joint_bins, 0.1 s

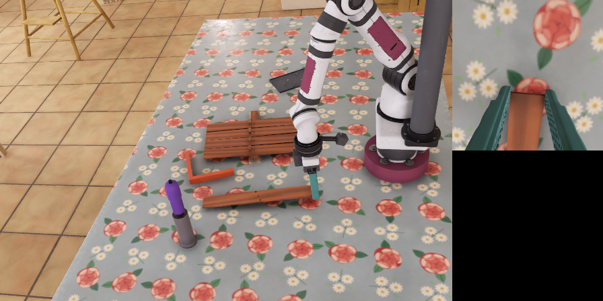R joints -36 28 135 -1 24 16, 209 159 39, -7 -1 -100, -16 99 0, 39. Camera 111 1071 959, 26 -73 -64, -97 -22 -14

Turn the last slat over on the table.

128 118 120 123 154 125 93
